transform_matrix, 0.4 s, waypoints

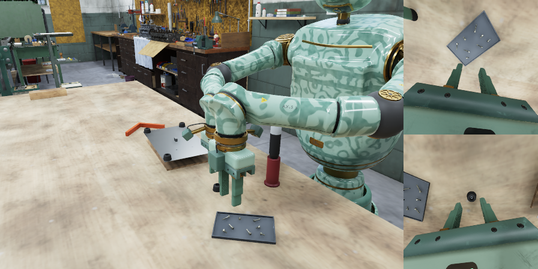R 556 -7 820, -1 0 -100, 0 -100 0, 42. L 632 174 871, 0 1 -100, 0 100 1, 38. Base. Camera 958 655 1251, -44 -82 -37, -88 48 -2
right matrix: 1.000 -0.002 -0.010 0.556 -0.002 -1.000 0.003 -0.007 -0.010 -0.003 -1.000 0.820; gripper: 0.042
left matrix: -1.000 0.000 -0.001 0.632 0.000 1.000 0.006 0.174 0.001 0.006 -1.000 0.871; gripper: 0.038
base: 0.000 0.000 0.000

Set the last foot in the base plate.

right matrix: 1.000 0.002 -0.006 0.555 0.002 -1.000 0.006 -0.009 -0.006 -0.006 -1.000 0.775
left matrix: -1.000 0.000 -0.001 0.632 0.000 1.000 0.005 0.174 0.001 0.005 -1.000 0.871
